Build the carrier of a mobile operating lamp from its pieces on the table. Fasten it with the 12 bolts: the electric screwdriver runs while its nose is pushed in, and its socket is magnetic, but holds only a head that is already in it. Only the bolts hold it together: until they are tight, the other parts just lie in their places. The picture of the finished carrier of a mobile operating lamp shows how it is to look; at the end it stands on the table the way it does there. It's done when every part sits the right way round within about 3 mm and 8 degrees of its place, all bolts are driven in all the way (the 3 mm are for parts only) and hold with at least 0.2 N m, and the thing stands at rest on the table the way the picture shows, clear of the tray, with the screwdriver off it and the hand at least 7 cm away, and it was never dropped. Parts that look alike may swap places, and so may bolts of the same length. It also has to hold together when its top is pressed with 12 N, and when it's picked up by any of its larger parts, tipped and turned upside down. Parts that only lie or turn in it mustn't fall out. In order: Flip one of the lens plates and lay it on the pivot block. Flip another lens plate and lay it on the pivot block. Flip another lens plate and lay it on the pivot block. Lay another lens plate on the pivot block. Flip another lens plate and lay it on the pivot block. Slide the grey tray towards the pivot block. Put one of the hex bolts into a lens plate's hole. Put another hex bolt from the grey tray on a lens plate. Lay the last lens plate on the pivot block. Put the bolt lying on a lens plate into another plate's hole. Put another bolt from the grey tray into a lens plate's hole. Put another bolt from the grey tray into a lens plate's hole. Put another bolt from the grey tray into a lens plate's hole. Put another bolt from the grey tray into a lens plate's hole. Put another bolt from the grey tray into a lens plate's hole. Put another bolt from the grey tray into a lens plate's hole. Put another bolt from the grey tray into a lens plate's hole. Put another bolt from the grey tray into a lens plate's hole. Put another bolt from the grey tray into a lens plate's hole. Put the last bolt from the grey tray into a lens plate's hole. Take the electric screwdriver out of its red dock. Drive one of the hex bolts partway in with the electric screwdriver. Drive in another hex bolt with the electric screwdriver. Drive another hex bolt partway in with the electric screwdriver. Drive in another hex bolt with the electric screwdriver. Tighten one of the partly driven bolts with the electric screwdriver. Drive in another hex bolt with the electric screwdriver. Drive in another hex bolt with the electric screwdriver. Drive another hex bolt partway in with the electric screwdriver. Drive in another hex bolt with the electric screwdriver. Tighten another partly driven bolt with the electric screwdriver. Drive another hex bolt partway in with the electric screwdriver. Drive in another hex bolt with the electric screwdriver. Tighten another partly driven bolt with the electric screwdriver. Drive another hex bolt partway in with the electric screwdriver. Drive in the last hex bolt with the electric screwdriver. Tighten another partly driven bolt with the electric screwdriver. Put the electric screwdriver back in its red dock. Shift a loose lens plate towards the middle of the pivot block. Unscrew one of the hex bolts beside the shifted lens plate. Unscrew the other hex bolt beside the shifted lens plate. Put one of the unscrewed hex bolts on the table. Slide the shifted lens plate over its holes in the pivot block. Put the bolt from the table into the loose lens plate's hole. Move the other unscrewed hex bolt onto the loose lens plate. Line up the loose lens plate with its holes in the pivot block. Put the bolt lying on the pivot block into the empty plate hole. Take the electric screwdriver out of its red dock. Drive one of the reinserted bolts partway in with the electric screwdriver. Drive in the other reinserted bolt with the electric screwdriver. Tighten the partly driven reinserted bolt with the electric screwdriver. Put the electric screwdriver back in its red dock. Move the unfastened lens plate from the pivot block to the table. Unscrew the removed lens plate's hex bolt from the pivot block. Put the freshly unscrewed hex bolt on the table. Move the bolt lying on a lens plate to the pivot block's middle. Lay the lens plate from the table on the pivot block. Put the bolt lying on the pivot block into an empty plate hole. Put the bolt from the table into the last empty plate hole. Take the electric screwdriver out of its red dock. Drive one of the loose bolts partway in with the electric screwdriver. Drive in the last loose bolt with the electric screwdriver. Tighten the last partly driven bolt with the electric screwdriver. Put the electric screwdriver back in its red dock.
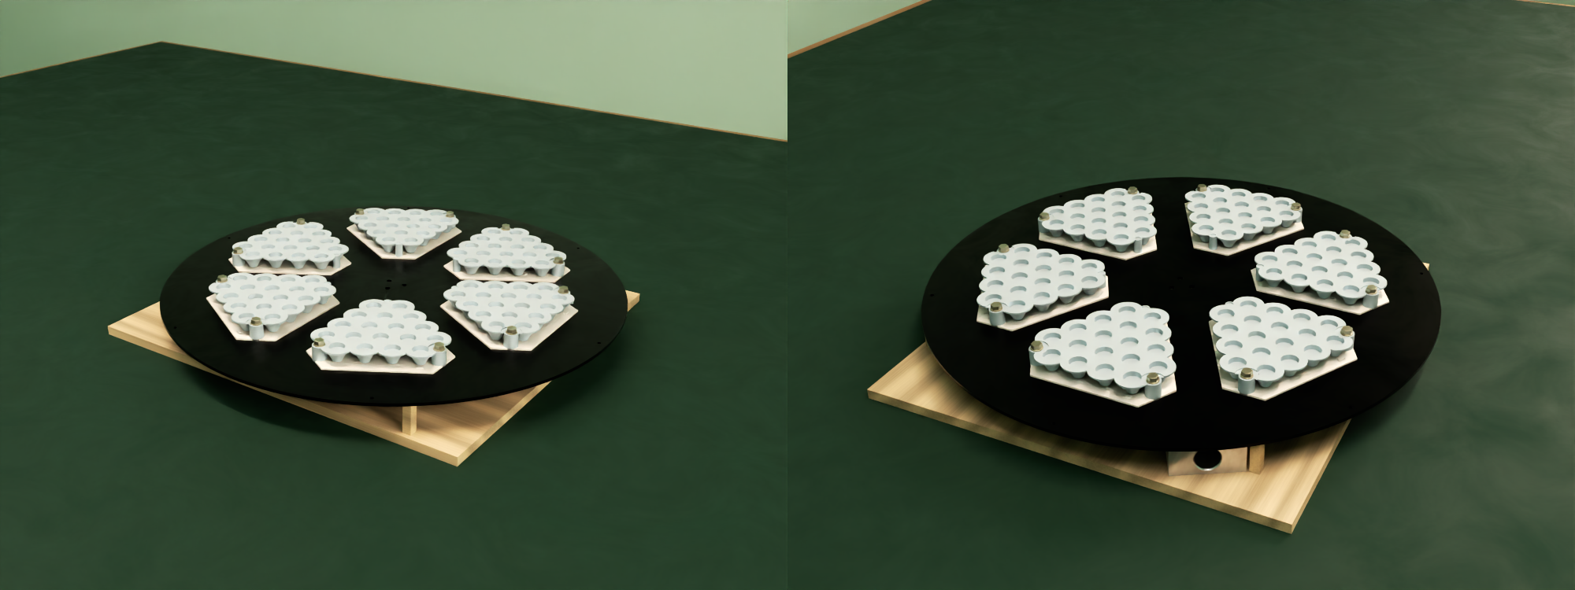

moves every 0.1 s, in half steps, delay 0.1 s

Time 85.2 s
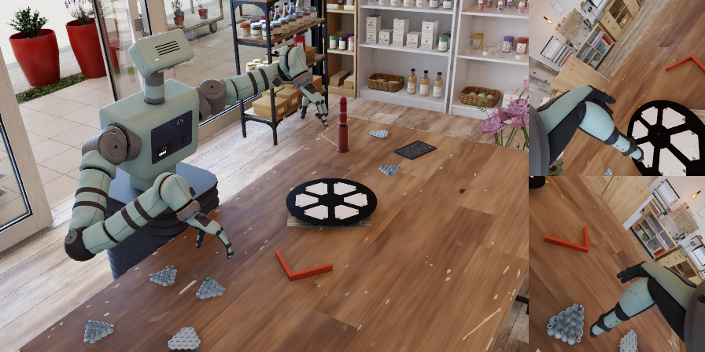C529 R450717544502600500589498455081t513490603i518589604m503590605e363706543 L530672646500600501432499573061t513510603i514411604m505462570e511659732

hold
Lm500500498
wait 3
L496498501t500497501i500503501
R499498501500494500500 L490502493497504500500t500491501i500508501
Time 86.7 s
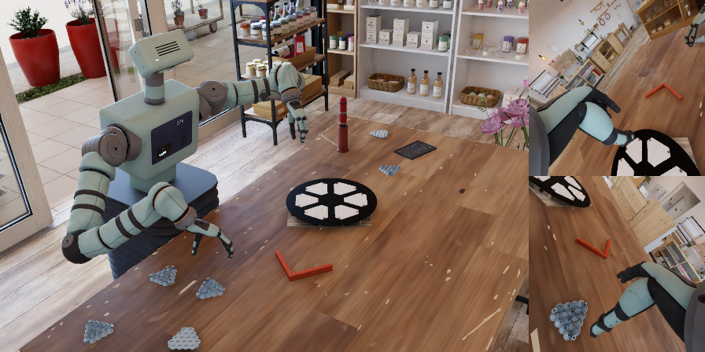C529 R448721545502600500600498496081t513490603i518589604m503590605e360710546 L513681626498598481460517590023t513485605i513437605m505463562e515675723

R491510506501462499500 L445522447480530500500t504463484i505535484e499570456
R491510506501462499500 L447520446479530501500t499509502i499490503m500500502
R493508504500464500500 L448520447480530500500m500500502
R494510503500464500500e514506500 L447524446480530500500t499517505
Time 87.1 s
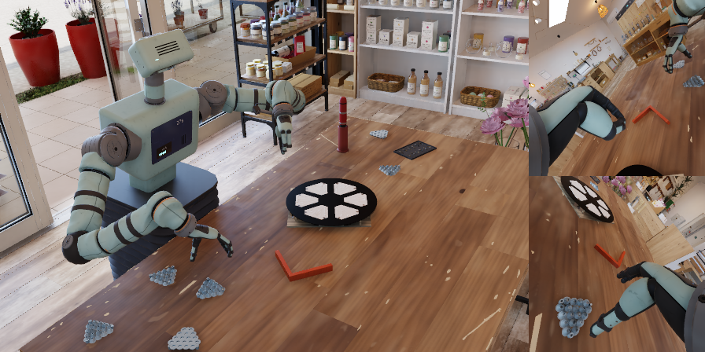C529 R446724545502600501597498525081t513490603i518589604m503590605e360711546 L501686613493594467482531593000t513469601i514452602m505463561e514689713

R494510503500462500500 L447524446480530500500m500500501
R493508504500462500500 L444524446480530500500
R493508504500464500500 L443526447480530500500
R493508504500464500500 L443524447480528500500e468560447
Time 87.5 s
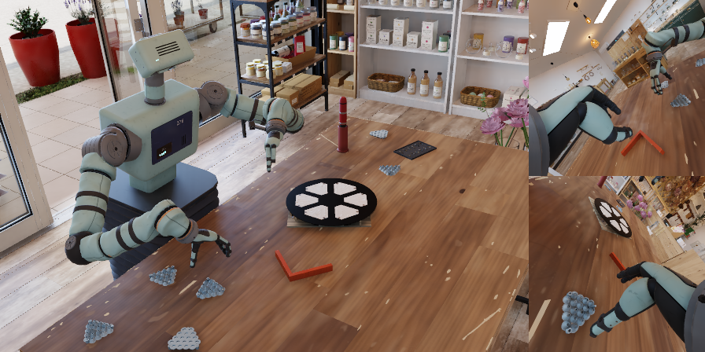C529 R445726545502600502586498552081t513490603i518589604m503590605e362711546 L488692600484589457504544590018t513482605i513439605m505463562e510702702

R493508504500462500500 L441522446482526498500
R491516503500462500500 L441526440483524500500
R490522504500464500500e520508503 L440528436484524501500
R491528506499464501500 L438528434484522498500
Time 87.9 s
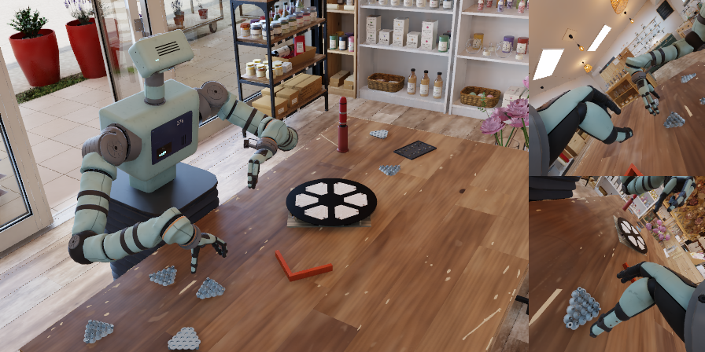C529 R443730545501600502567497574081t513490603i518589604m503590605e366712546 L475698586475583450521555581018t513482605i513439605m505463562e502712688

R490532507499464501500 L437528436484522498500e454530436
R489534506500464500500 L437524439486522500500
R489536506499462499500 L437520441486520500500
R491534508499464499500 L441520443486520500500
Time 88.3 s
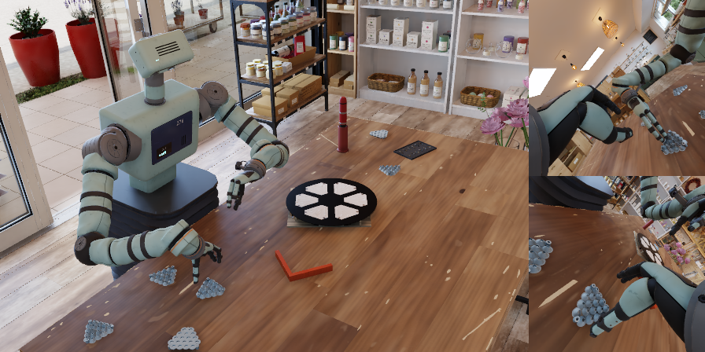C529 R441738546501600503543497590081t513490603i518589604m503590605e369713547 L460704571466577446535563569018t513482605i513439605m505463562e493717674

R493530510500468500500 L447520449487518498500e464500446
R494522508499476501500 L461514460490514498500e481488460
R494510506499484501500 L476508476494508500500e495484474
L490502490497504500500
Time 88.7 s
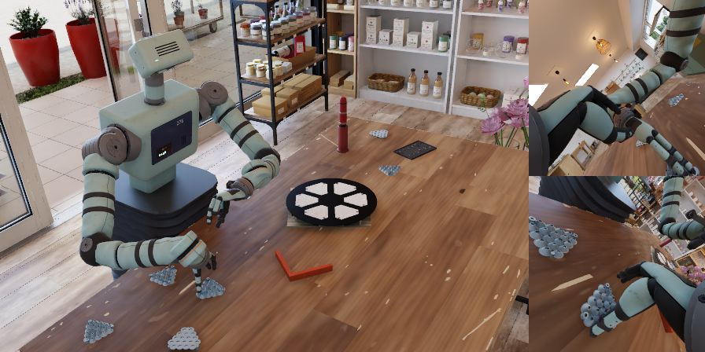C529 R439745547500600502523498597081t513490603i518589604m503590605e371714547 L450708560459573445544568559018t513482605i513439605m505463562e488716665

R500498503
hold
R500496503
hold
